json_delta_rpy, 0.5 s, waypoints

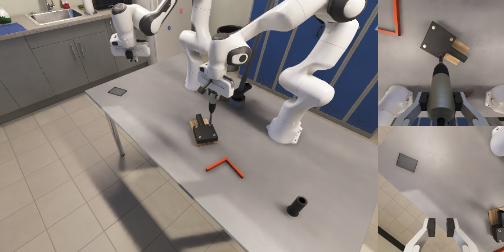R 502 -422 331, -18 -19 -97, -71 71 0, 17. L 359 58 271, 0 0 -100, -1 -100 0, 36. Camera 1023 556 841, -51 -51 -69, -72 69 2

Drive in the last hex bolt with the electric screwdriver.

{"right": {"position": {"x": 0.0, "y": -0.1, "z": 0.0}}, "left": {"position": {"x": 0.2, "y": -0.3, "z": -8.0}, "grip": 0.00}}
